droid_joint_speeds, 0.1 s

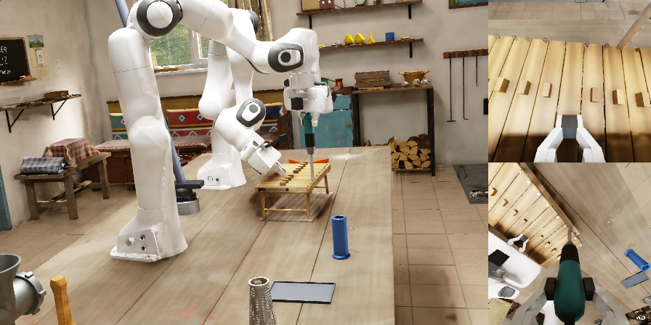R joints 27 -6 9 129 1 57 -10, 470 -65 307, 0 -1 -100, 71 -70 0, 31. L joints 8 9 48 150 -100 43 -35, 354 18 131, 73 -1 -69, -1 -100 1, 0. Camera 720 -1784 579, -26 94 -22, 97 24 -9

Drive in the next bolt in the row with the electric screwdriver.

[0.00, 0.01, 0.00, 0.00, 0.00, -0.01, 0.00, 1.00, 0.00, 0.00, 0.00, 0.00, 0.00, 0.00, 0.00, 0.99]
